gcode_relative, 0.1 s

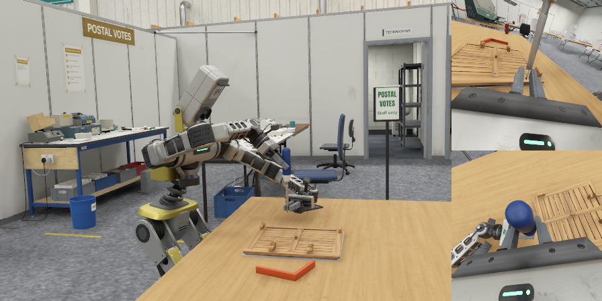R 488 44 249, 69 19 -70, 26 -97 0, 33. L 489 53 79, 0 -100 -4, -100 0 0, 12. Base. Camera 1326 -1593 529, -56 82 -12, 83 56 -4

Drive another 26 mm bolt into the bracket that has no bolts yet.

T1 G91 G1 X0.0 Y0.0 Z3.1 A0.0 B0.0 C0.0 S23.5
T2 G91 G1 X-0.1 Y3.8 Z-0.4 A0.0 B0.0 C0.0 S12.4
